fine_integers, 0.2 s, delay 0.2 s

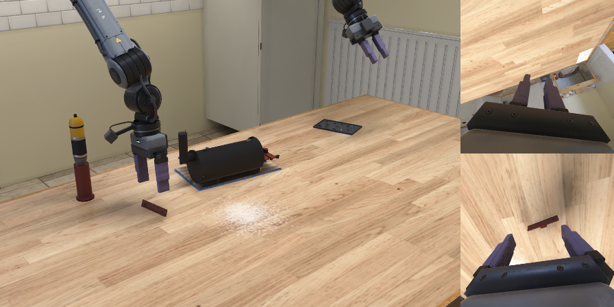R 348 -467 84, 12 -1 -99, -99 6 -12, 94. L 411 329 290, 64 6 -77, 35 86 36, 30. Base. Camera 1395 -1084 647, -71 59 -38, 64 77 -1
34790,-46742,8394,-21025,22262,-1359,9368,41123,32942,29036,6162,23882,3038,2975,0,0,0

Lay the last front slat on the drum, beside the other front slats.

34604,-46672,5374,-24082,20167,-27,9368,41135,32922,29034,6164,23885,3024,2975,0,-2,0
